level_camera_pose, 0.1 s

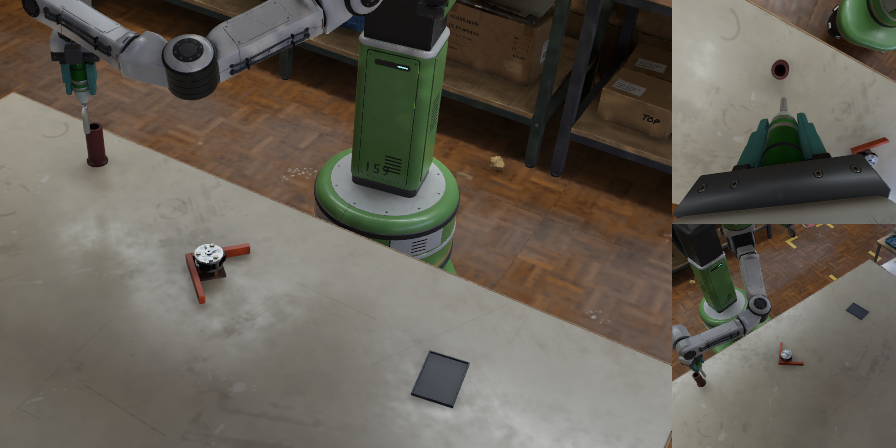R -478 1115 1802, 0 100 0, 100 0 6, 37. Base. Camera 1349, 3 63 78, 100 -5 0
R380779701500600500600500506037 B500500500

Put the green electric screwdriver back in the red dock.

R374780707500600500596500527027
